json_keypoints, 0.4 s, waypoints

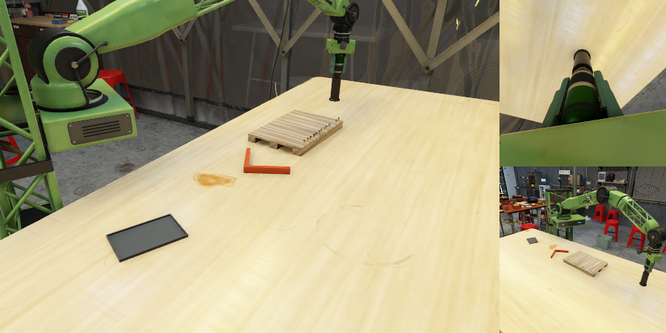R 1138 147 121, -1 1 -100, -93 38 1, 37. Base. Camera -46 -1065 506, 46 76 -45, 85 -52 0
{"arm": {"points": [1139.7, 146.4, 240.5, 1164.8, 136.3, 120.1, 1111.6, 157.8, 120.9]}, "base": [0.0, 0.0, 0.000]}

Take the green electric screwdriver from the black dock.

{"arm": {"points": [1140.0, 146.2, 262.7, 1148.3, 142.8, 142.6, 1129.8, 150.3, 142.8]}, "base": [0.1, 0.0, 0.000]}
